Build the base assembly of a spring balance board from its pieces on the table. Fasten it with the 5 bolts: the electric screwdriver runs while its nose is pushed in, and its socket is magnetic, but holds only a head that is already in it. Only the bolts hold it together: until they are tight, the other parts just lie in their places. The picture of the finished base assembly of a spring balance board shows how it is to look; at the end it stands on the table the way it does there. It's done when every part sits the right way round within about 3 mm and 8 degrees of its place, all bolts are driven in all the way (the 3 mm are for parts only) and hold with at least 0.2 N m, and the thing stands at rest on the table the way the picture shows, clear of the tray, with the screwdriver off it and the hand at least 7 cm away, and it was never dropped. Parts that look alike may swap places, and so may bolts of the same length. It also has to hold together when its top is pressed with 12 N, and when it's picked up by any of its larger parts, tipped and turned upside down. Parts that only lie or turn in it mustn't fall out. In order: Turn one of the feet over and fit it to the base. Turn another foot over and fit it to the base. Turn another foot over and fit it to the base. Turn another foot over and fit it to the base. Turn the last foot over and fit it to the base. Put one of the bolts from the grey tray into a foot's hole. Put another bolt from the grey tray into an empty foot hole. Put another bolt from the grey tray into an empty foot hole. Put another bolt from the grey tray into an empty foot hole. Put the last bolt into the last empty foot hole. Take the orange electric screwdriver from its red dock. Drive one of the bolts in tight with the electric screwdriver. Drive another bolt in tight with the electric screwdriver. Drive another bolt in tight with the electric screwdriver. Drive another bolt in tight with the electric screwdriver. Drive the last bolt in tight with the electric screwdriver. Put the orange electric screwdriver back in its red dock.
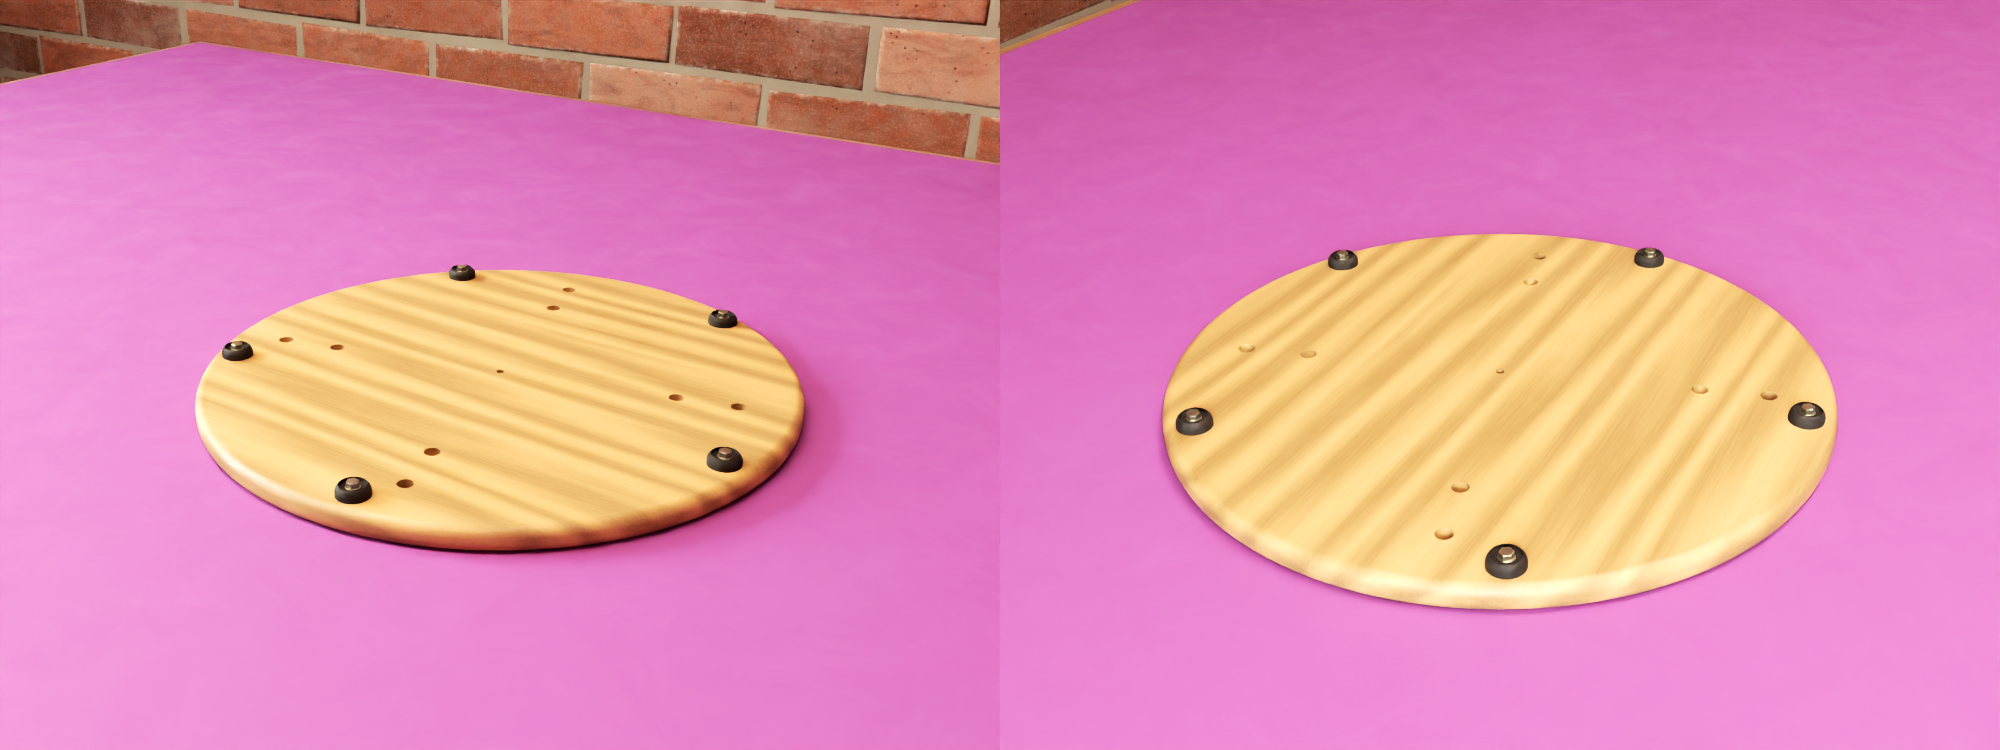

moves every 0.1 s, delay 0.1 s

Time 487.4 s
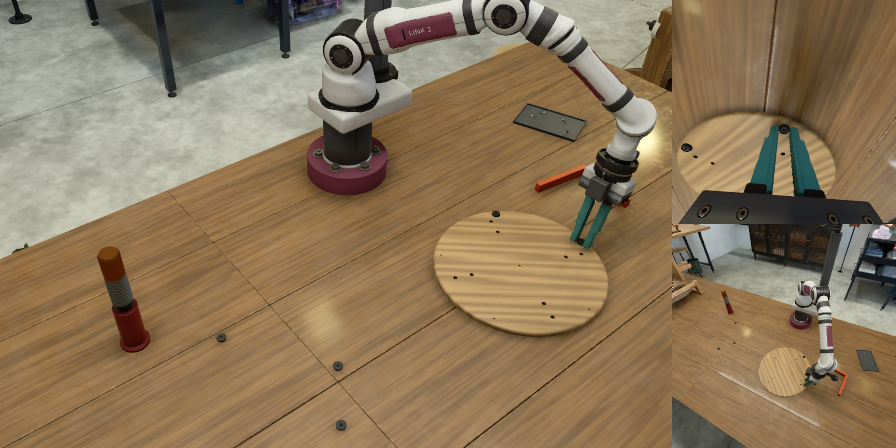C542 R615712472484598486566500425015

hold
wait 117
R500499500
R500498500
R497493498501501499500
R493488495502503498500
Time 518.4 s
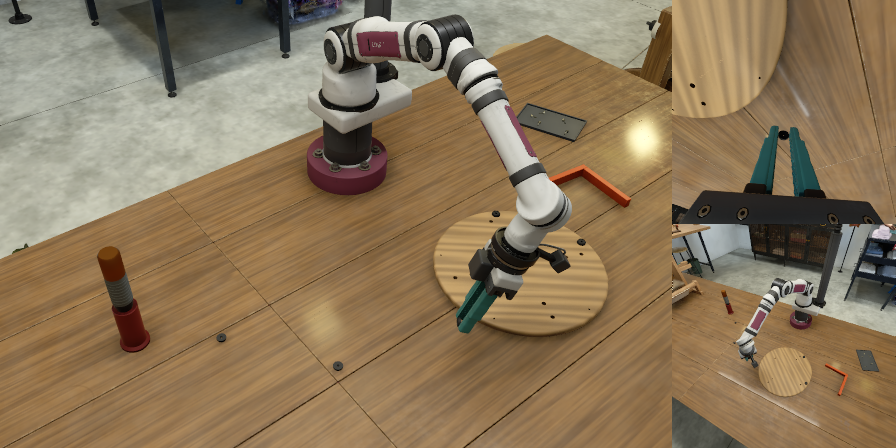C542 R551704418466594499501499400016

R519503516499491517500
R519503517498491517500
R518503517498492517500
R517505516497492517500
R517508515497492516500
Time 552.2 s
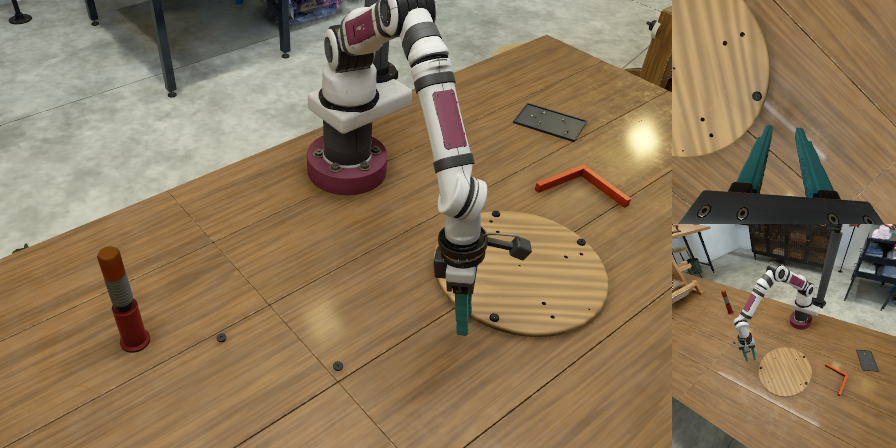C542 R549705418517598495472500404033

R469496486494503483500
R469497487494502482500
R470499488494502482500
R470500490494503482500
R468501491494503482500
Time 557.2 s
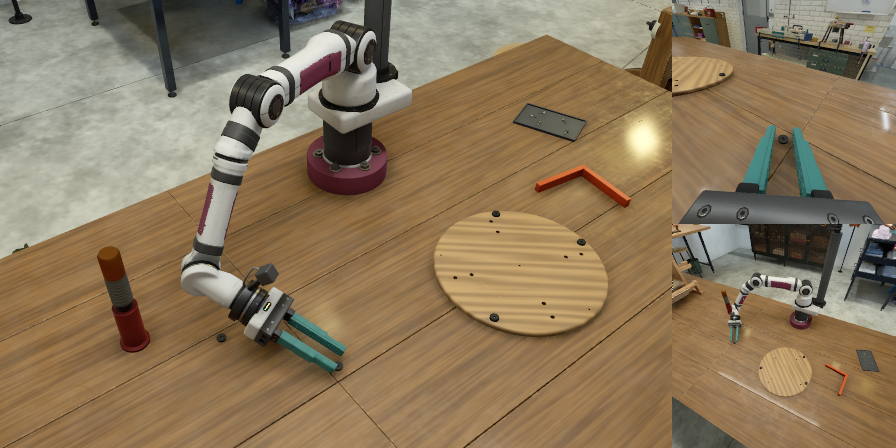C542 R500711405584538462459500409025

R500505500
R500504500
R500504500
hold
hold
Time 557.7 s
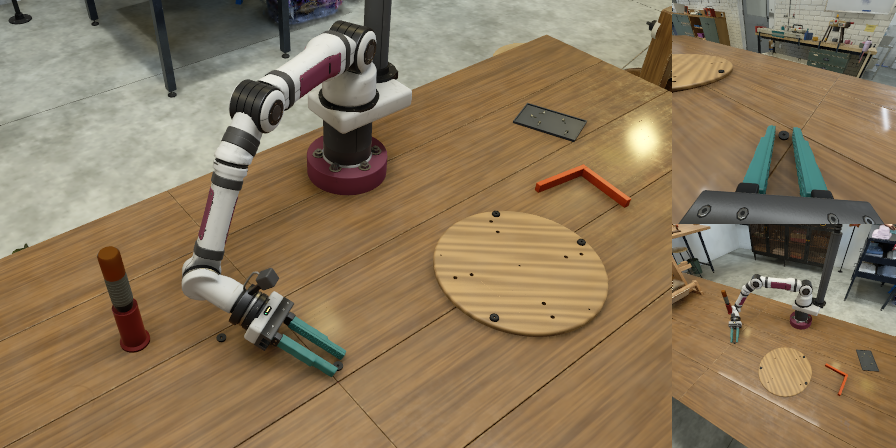C542 R500713406584538462459500409025

R500501500
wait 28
R500500499
R501500499500500500497
hold
R500500500
R500500500500500500497
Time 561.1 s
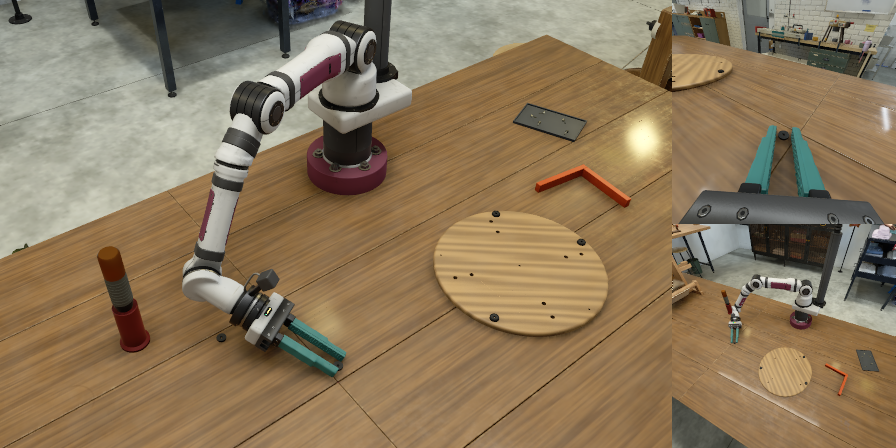C542 R500713405584538462459500409022

hold
R500500500500500500497
hold
R500500500500500500497
hold
R500500500500500500497
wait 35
R500499500
R501498500
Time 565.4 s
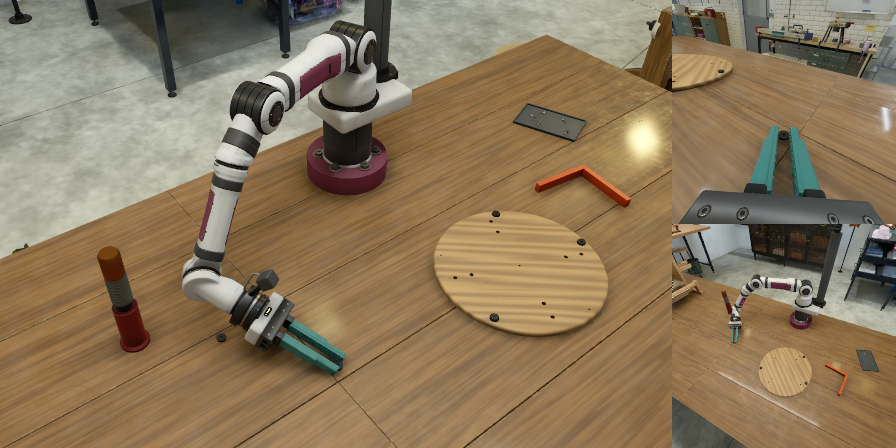C542 R500713405584538462459500409015

R504493501501499502500
R508489502502497504500
R515487504503494508500
R522487507504491512500
R525488508504489514500
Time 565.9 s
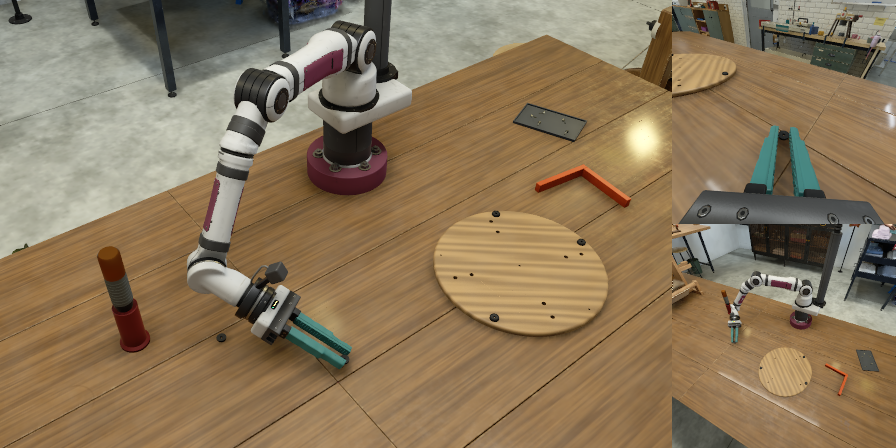C542 R505709407583547468464500407015

R526491509504489515500
R526493508504489515500
R527494508504489515500
R527495508503489515500
R527495508502489515500
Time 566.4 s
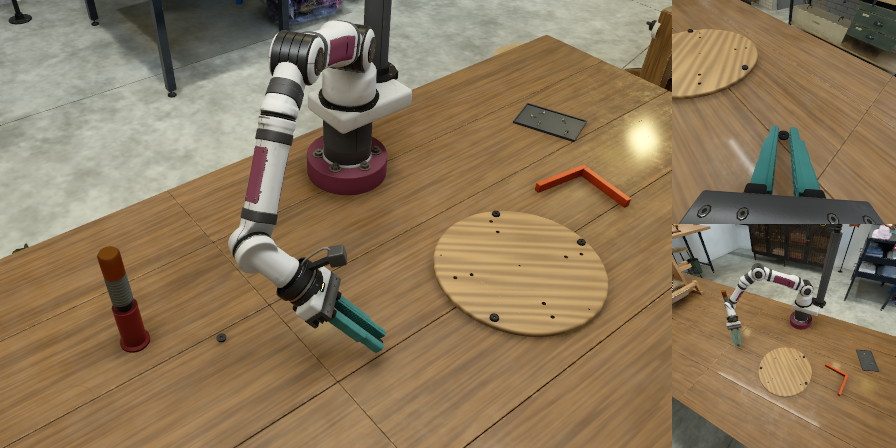C542 R518705410572568486482499402015

R526495508501489515500
R526495508501489515500
R526496508500489515500
R527496509500489515500
R527497509499490515500
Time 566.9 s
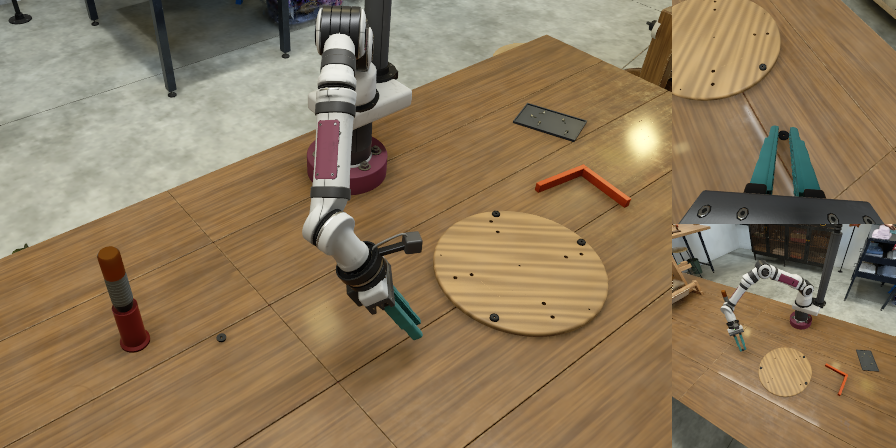C542 R532703414551586500502499400015

R526498509498490515500
R526498509498489515500
R527497509497489514500
R528498508497490514500
R528499508496490514500
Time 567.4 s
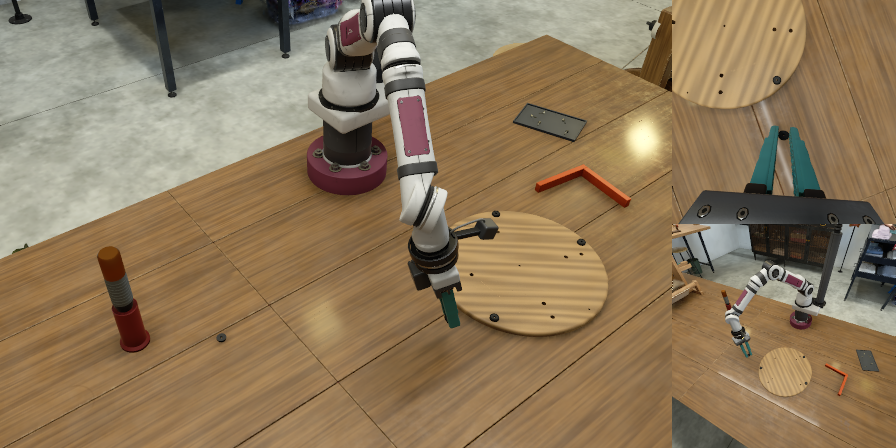C542 R547701419525597505521499402015

R527499508495490514500
R528499508495489514500
R528500508495489514500
R527501509494490514500
R526502509493490513500
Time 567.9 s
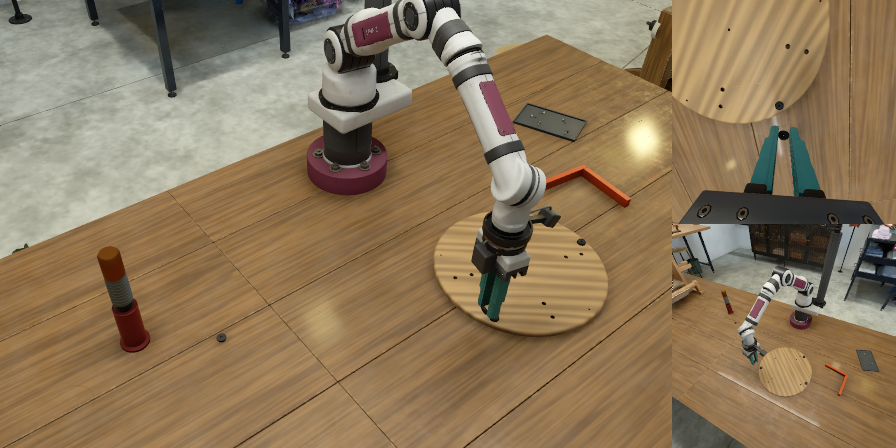C542 R563701423494600497541500409015

R526502509492489513500
R525501509492489513500
R525502509491490512500
R526502509491490512500
R526502509491490512500
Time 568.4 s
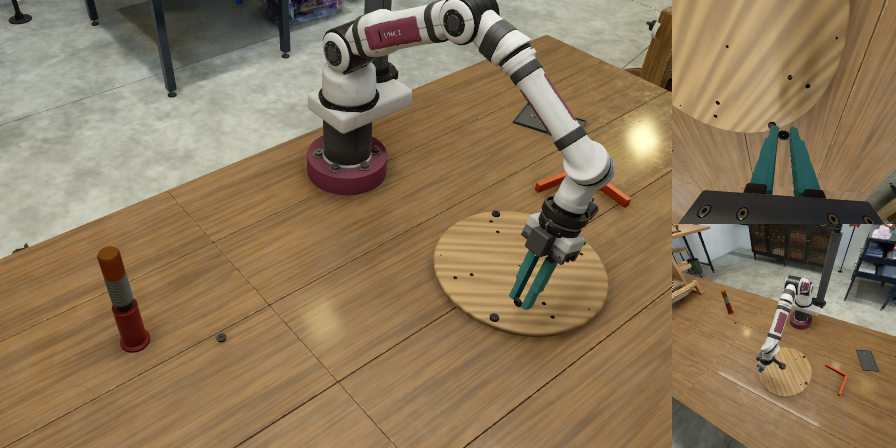C542 R576702427474595482557499418015

R526503508490489511500
R526504508489489511500
R527505508489489511500
R527505508489490510500
R526506508488489509500
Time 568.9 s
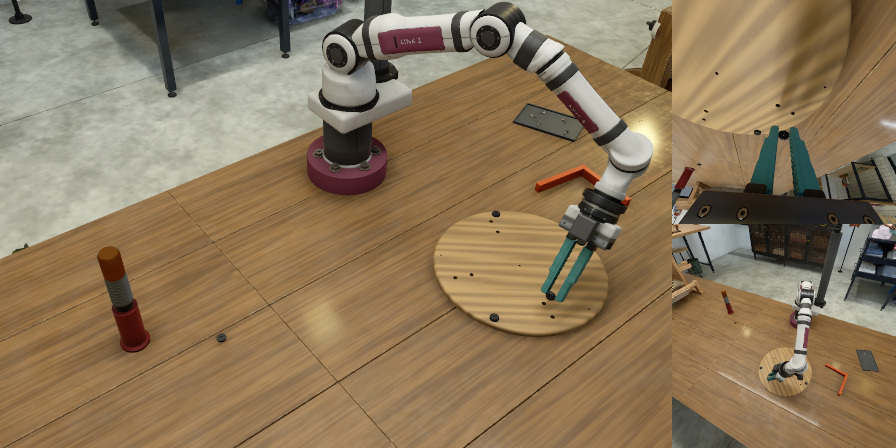C542 R590704431460582459571500430015

R525508509488489509500
R522512508490491508500
R517514505492493505500
R510512502495496503500
R504509501498498501500
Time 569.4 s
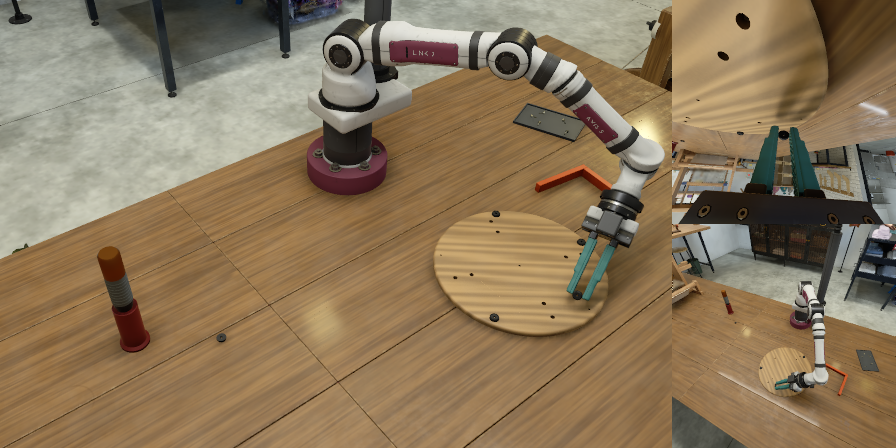C542 R602709435457566438582500443015

R502505500
hold
R500501500
hold
hold
hold
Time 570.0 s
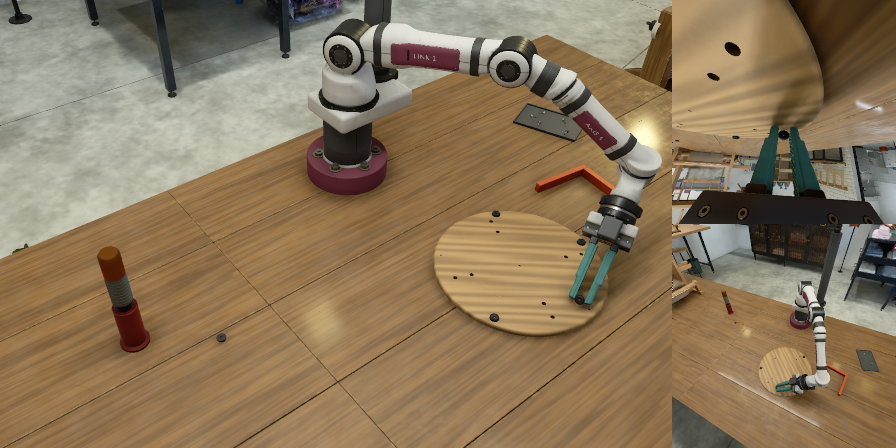C542 R603711435458564436583500444015

hold
hold
hold
hold
hold
hold
hold
hold
hold
hold
hold
hold
hold
hold
hold
hold
hold
hold
hold
hold
hold
hold
hold
R500500500500500500511
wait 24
R500498500
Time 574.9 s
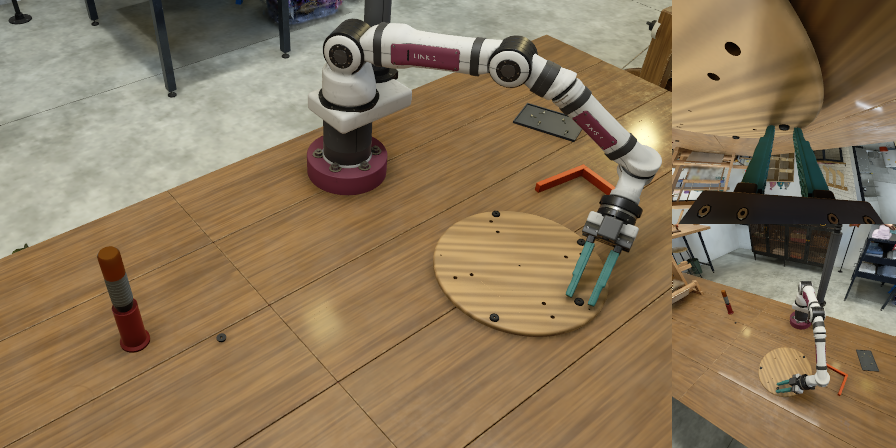C542 R603711435458564436583500444026

R500497500503500498500
R500496500508500495500
R500496500512500492500
R500496500515500490500
R500497500517500490500
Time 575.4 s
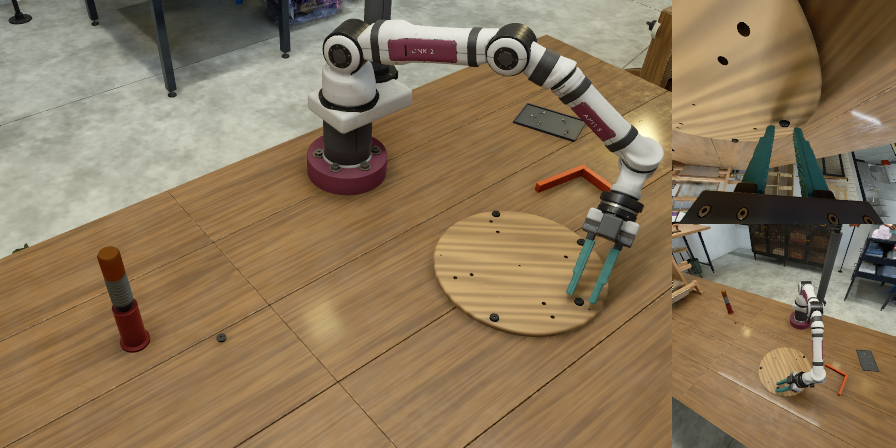C542 R603710435464575445583499445026

R500498500517500490500
R500500500516501490500
R500501500515501490500
R501501499512500492500
R501502499508500495500
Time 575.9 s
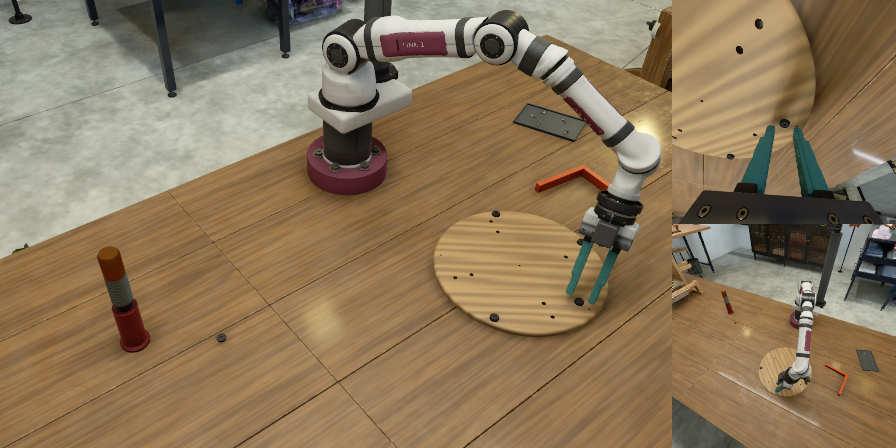C542 R603709435481594471583500444026

R501502500
R500502500501500499500
hold
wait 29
R499501500
R499502501
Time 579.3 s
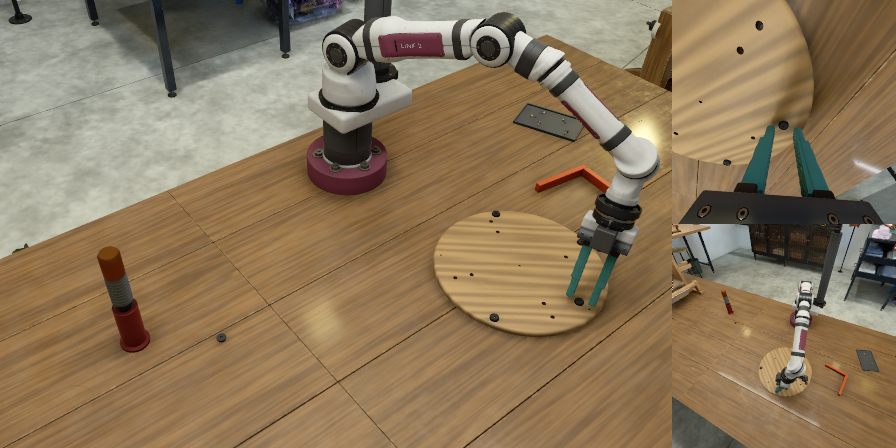C542 R603710435483595474583500444026

R500504500
R500505500
R500504500
R500502500
R500501500
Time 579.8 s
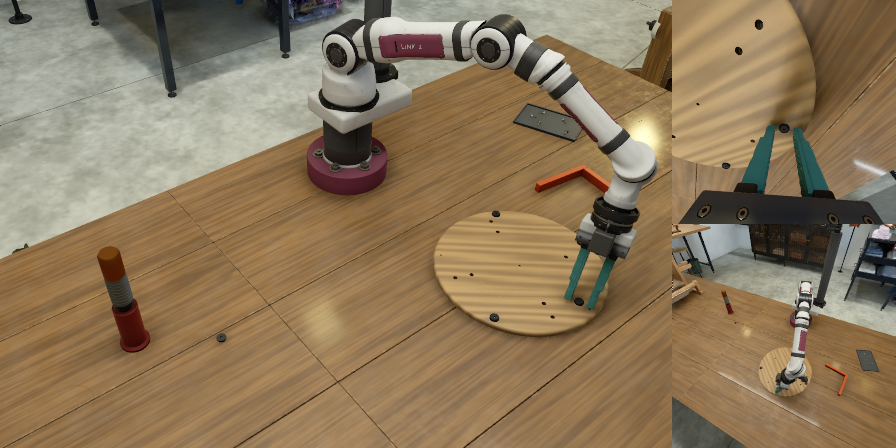C542 R603712435483595474583500444026

R500501500500500500497
R500500500
R500500500500500500497
R500500500500500500497
R500500500500500500497
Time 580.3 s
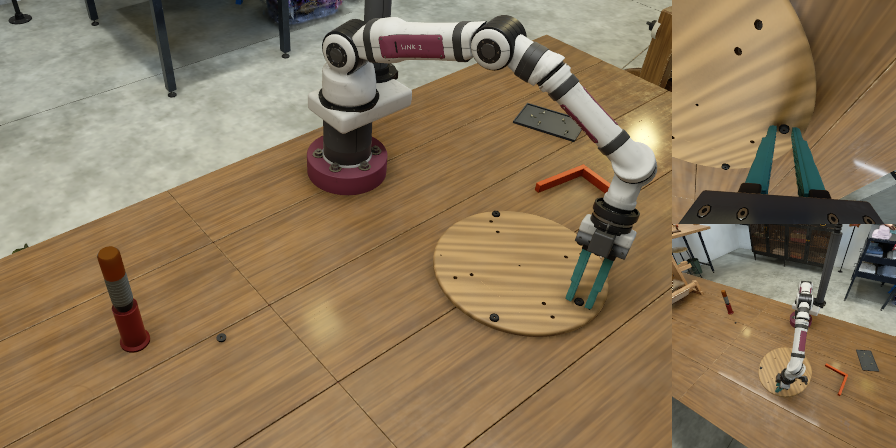C542 R603712435483595474583500444022

R500500500500500500497
R500500500500500500497
R500500500500500500497
R500500500500500500497
hold
R500500500500500500497
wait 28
R500499499
R500498499
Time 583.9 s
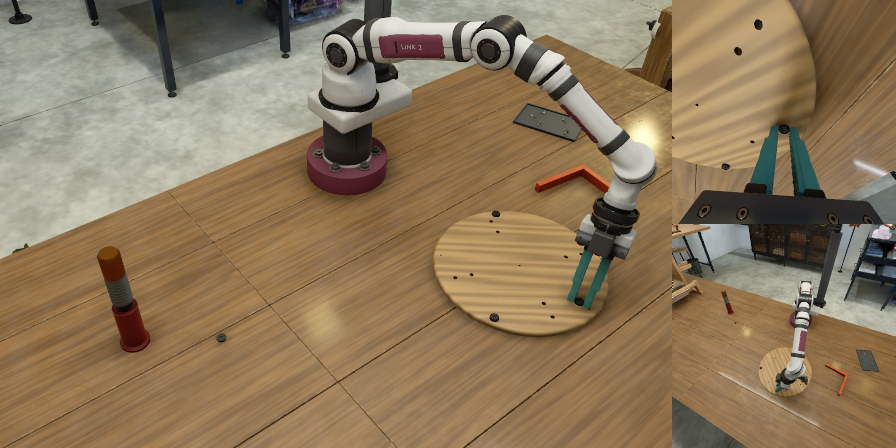C542 R603712435483595474583500444015

R503498496
R507499492
R508500491
R506501493
R504501496
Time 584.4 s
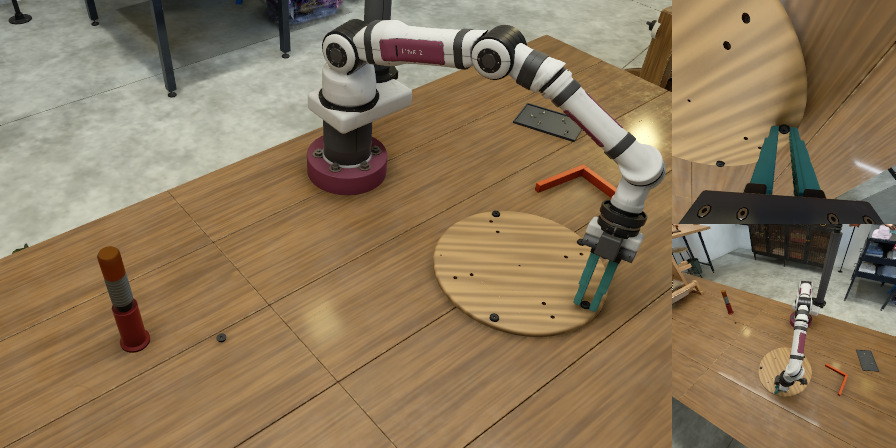C542 R605711433482595474583500444015

R502501498
R501501499
hold
hold
R500500500
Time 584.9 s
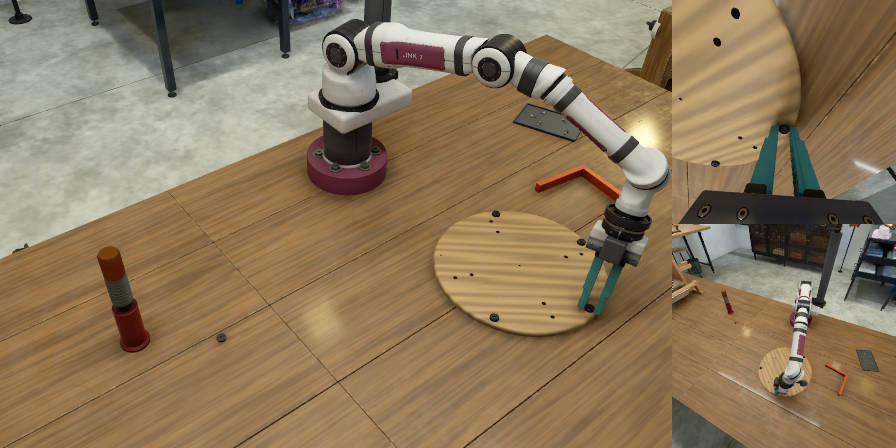C542 R606712431483595474583500444015

hold
hold
hold
hold
hold
hold
hold
hold
hold
hold
hold
hold
hold
hold
hold
hold
hold
hold
hold
hold
hold
hold
hold
hold
R500500500500500500508
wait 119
R500498500
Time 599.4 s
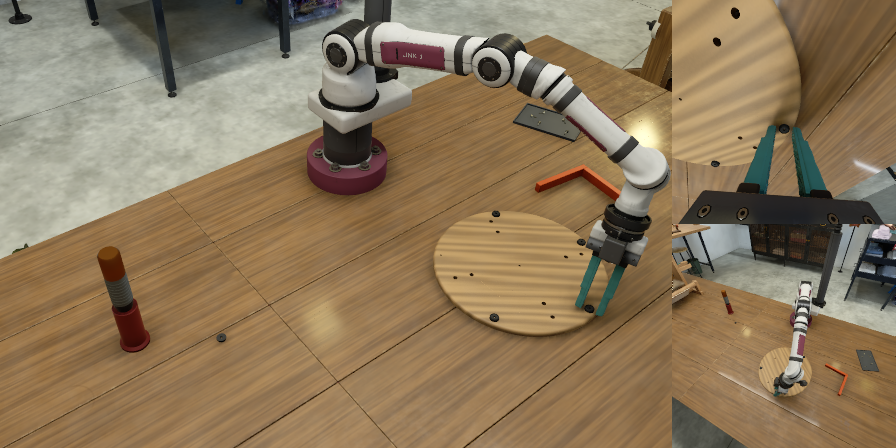C542 R606712431483595474583500444023

R498495500
R494490500501502499500
R485486499504505498500
R472481497507509495500
R461480496509513493500
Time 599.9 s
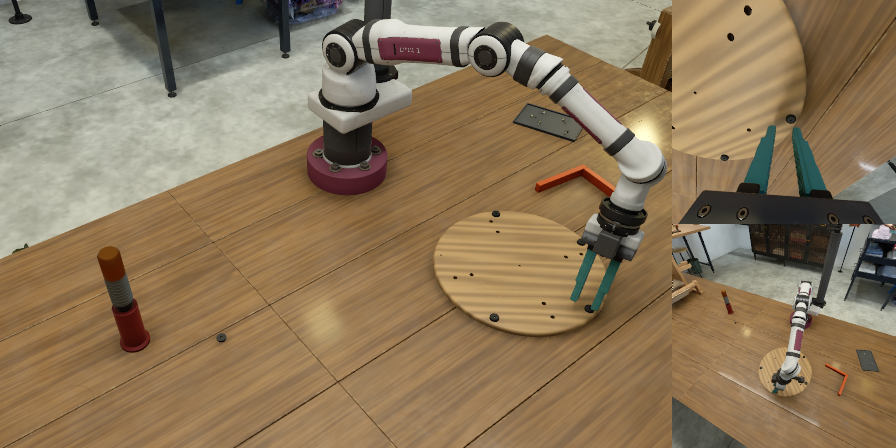C542 R602707431484596478580499440023

R457482495510515493500
R456487495510515492500
R455491495509515492500
R455493496508515491509
R455493495508514491500
